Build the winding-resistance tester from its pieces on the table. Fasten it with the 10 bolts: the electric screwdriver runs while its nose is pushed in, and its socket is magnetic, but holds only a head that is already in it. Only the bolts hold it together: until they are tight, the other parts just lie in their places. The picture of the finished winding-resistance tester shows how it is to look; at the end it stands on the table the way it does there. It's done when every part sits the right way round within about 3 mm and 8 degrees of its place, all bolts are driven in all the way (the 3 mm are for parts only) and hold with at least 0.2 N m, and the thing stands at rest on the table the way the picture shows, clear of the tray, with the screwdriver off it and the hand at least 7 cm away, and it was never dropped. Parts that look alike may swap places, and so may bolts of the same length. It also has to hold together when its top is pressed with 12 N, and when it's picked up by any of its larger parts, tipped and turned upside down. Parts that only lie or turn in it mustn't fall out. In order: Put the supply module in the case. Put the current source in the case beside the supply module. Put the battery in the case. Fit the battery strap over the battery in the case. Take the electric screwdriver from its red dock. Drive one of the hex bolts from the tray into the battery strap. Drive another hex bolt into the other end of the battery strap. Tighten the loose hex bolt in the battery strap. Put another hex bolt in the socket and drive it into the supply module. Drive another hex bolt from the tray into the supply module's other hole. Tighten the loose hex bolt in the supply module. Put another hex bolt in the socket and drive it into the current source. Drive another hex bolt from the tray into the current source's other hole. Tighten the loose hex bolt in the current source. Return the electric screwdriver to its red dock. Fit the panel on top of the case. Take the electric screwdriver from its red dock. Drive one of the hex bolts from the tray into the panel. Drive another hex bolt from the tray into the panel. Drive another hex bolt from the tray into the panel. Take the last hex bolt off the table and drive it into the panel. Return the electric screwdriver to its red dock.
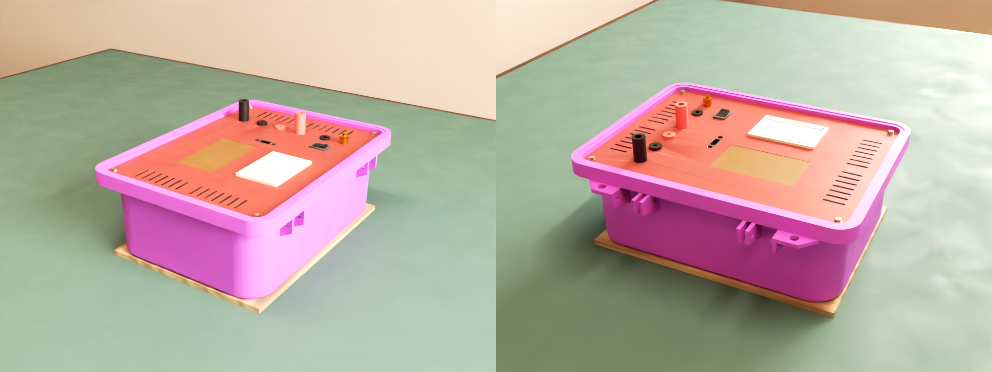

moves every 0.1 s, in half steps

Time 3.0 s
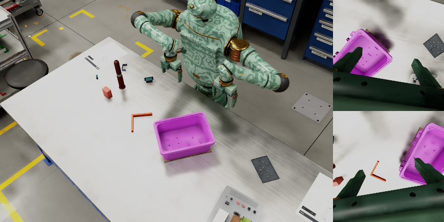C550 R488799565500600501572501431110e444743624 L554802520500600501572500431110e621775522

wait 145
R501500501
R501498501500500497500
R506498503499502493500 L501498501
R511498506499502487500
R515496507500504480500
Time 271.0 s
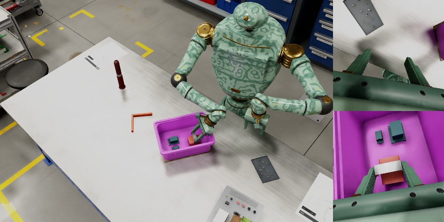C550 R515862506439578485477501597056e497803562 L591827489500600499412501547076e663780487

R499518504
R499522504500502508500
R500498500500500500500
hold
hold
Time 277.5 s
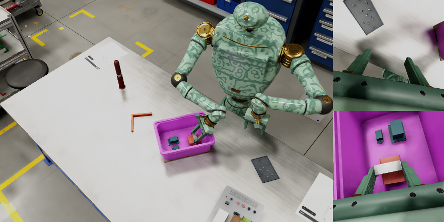C550 R516862506441579485477501597056e497803562 L591827489500600499412501547076e663780487

hold
R499498499
hold
hold
hold
hold
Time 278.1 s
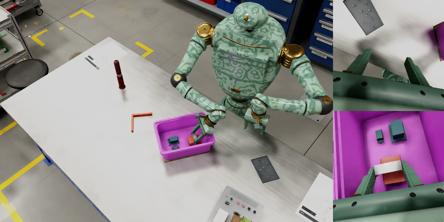C550 R516862506440579485477501597056e497803562 L591827489500600499412501547076e663780487

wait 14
R500504500
hold
R499506501
R499506501
R499506501
hold
hold
hold
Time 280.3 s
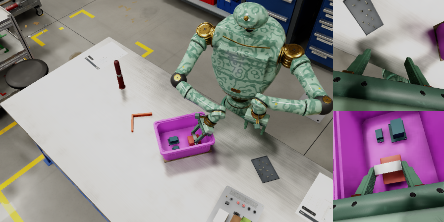C550 R516862506441579485477501597056e497803562 L591827489500600499412501547076e663780487

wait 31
R497506503
R497508503498502507500
R497512503498502510500
R497518503500502511500
R500500500500500500500
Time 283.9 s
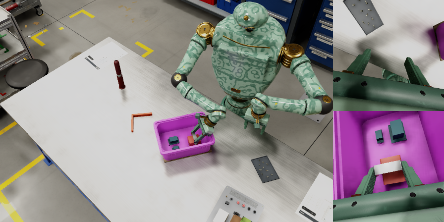C550 R516863506441579485477501597056e497803562 L591827489500600499412501547076e663780487

hold
hold
hold
hold
hold
hold
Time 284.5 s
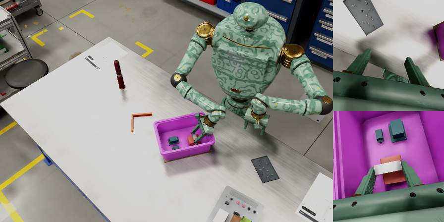C550 R516862506441579485477502597056e497803562 L591827489500600499412501547076e663780487

hold
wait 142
R500498500
R500490500
R500478500
R499464499496506499500
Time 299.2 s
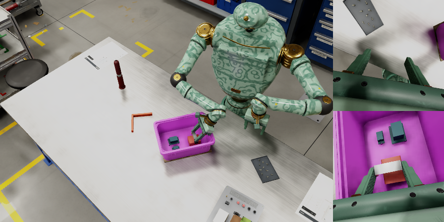C550 R516859506440579485477502597056e496802562 L591827488500600499412501547076e663780487

R499456499492512491500
R500458497483522483500
R499466496476534476500
R497478494472546468500
R499488493469554463500
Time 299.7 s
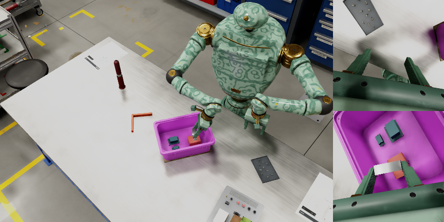C550 R515851504454587484511523597056e491797564 L591827489500600499412501547076e663780487

R500490494469560463500
R499490496472562463500
R497490494478564463500
R496492496481566463500
R496492496485568464500
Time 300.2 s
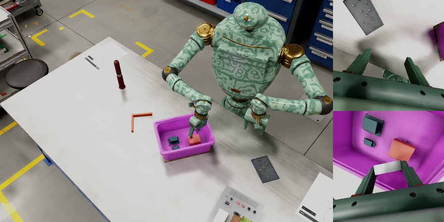C550 R515849503477596484572528564056e485797569 L591827488500600499412501547076e663780487

R497490497489568466500
R497488497493570467500
R497490497499572467500
R497490497502570468500
R496488499506570469500
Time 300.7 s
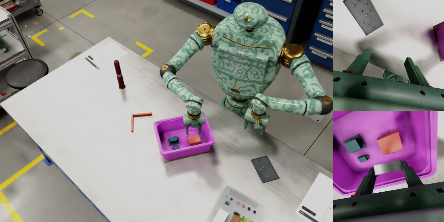C550 R514846502499600490600502503056e482796572 L591827488500600499412501547076e663780487

R494488500512572469500
R496488501516572471500
R497488503520568472500e500492497
R499490504524568474500
R501492507529566472500
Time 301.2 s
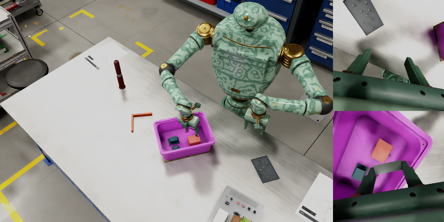C550 R514843502523597502578483439056e481793571 L591827489500600499412501547076e663780487

R503494511533566474500
R507498513537562475500
R510504513537558478500
R510508513534548481500
R508508509527536485500
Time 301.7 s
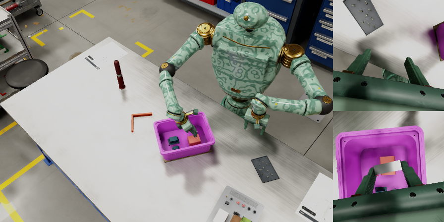C550 R515844505547587514533498405056e482791570 L591827489500600499412501547076e663780487

R506510506519522490500
R504508504509512494500
R503504503
hold
R500500500
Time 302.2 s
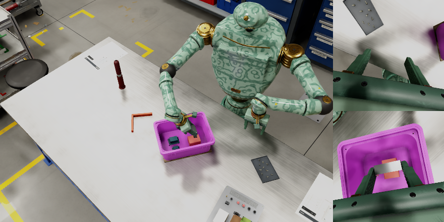C550 R516846505551584515525502403056e482792569 L591827489500600499412501547076e663780487

hold
hold
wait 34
R501500501501500499500
R501508501501502496500
R501518501502502493500
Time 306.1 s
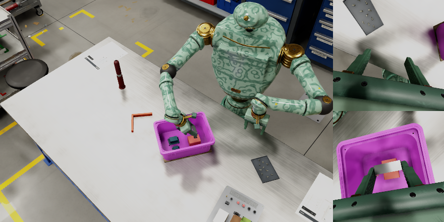C550 R516847505553583516524503403056e483792569 L591827489500600499412501547076e663780487

R501530501500502489500
R503540500500502486500
R503548500502502487500
R501548499502502490500
R500542500500502494500
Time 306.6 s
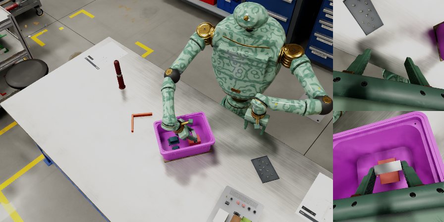C550 R516859505562577516523501403056e488799568 L591827488500600499412501547076e663780487

R500530503
R501516501
R501508501
hold
hold
hold
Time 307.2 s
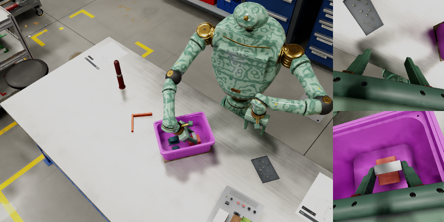C550 R517862505562577515523501403056e490801567 L591827489500600499412501547076e663780487

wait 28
R500500503
hold
R500502503
R500504503
R500508506
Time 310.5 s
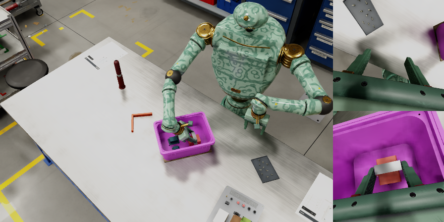C550 R517863506562577515523501403056e489802568 L591827489500600499412501547076e663780487

R501508504
R500508503
R500510500
R500510500
R501510501
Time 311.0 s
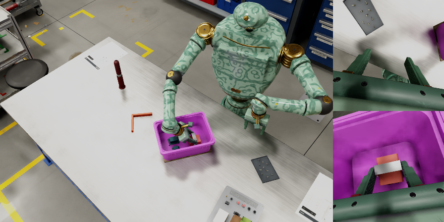C550 R516866506562577515523501403056e490803567 L591827489500600499412501547076e663780487

R501510501
R500510500
R500510500
R501510499
R503510497
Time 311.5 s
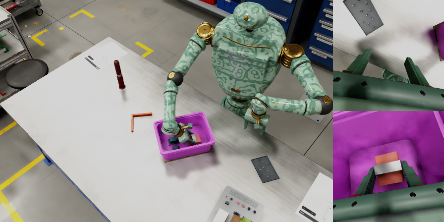C550 R517869506562577515523501403056e492804566 L591827489500600499412501547076e663780487

R501510496
R501508499
R500506500
R499504501
R500502500
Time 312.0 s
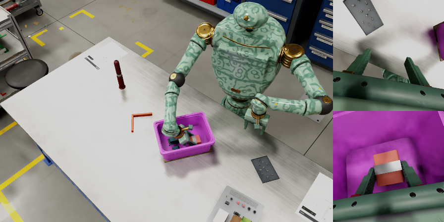C550 R517871506562577515523501403056e494805565 L591827489500600499412501547076e663780487

hold
hold
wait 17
R500498500
R499496501
R499494501
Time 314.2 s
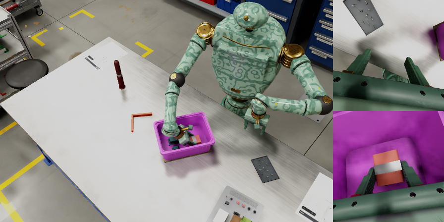C550 R517871506562577515523501403056e494805565 L591827488500600499412501547076e663780487

R500492500
hold
R501494501
hold
hold
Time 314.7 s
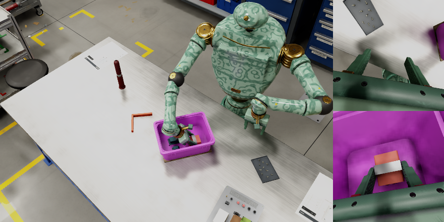C550 R517870506562577515523501403056e493804566 L591827489500600499412501547076e663780487

hold
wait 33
R499500501
R500502503
R501504501
hold
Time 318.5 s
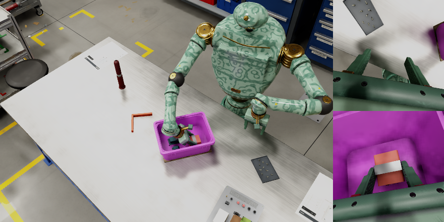C550 R517870506562577515523501403056e494805566 L591827489500600499412501547076e663780487

R500502500
R500504500
R501504499
R500502500
hold
hold
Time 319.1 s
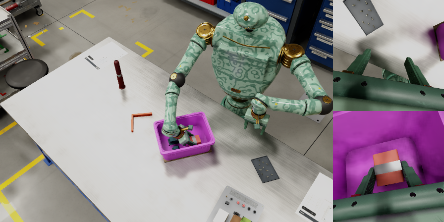C550 R517871505563577515523501403056e495805565 L591827489500600499412501547076e663780487

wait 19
R500498500
R500496500
R501494501
R501492501
R501492501
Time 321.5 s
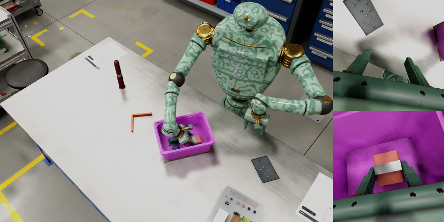C550 R517870506562577515523501403056e494805565 L591827489500600499412501547076e663780487

R500494500
hold
hold
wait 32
R501500504
hold
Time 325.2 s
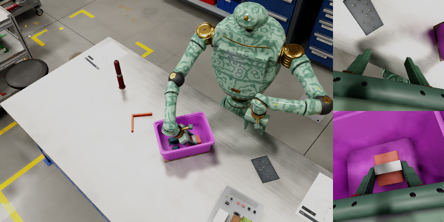C550 R517870506562577515523501403056e493804566 L591827488500600499412501547076e663780487

R503502503
hold
R501504499
hold
R500502500
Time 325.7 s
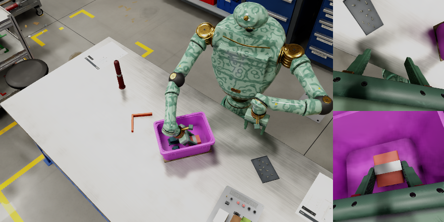C550 R517871506562577515523501403056e494805565 L591827489500600499412501547076e663780487

R500502500
hold
hold
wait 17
R499496501
R499494501
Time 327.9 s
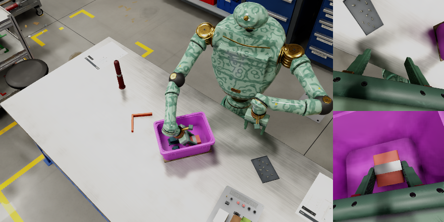C550 R517871506562577515523501403056e494805565 L591827488500600499412501547076e663780487

R501492501
R503492500
hold
R500496500
hold
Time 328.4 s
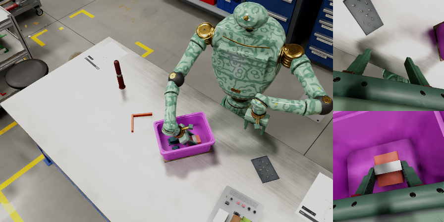C550 R517870506562577515523501403056e493804566 L591827488500600499412501547076e663780487

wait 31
R500500503
hold
R500500503499500501500
R499500501
R497502500
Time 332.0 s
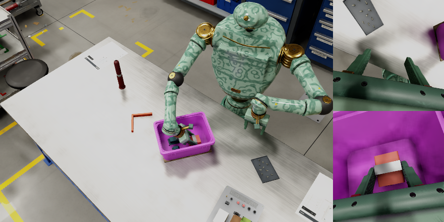C550 R517870506562577515523501403056e493805566 L591827489500600499412501547076e663780487

R499504499497500500500
R501504499
R501504501
hold
hold
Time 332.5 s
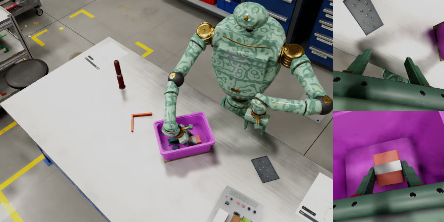C550 R517871506562577514523499403056e493805566 L591827489500600499412501547076e663780487

R501500499
hold
hold
hold
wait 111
R500500503
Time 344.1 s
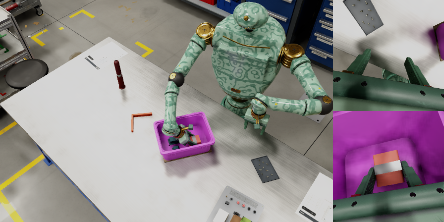C550 R517871505562577514523500403056e494805566 L591827489500600499412501547076e663780487

R499500504
hold
R499500504
hold
R499500504
